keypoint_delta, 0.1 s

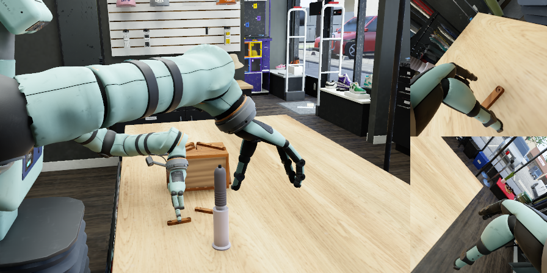R 91 247 602, 0 100 0, 98 0 18, 81, tips 13 -10 103, 18 89 104, 3 89 105. L -95 506 1033, -1 100 0, -21 0 98, 58, tips 12 9 104, 13 -87 104, 5 -37 62. Base. Camera 543, -1 27 96, 100 3 0

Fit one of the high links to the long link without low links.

R500500500500500500500500500 L500500501489501491510501507t500500500i500499500m500500500 B500500500
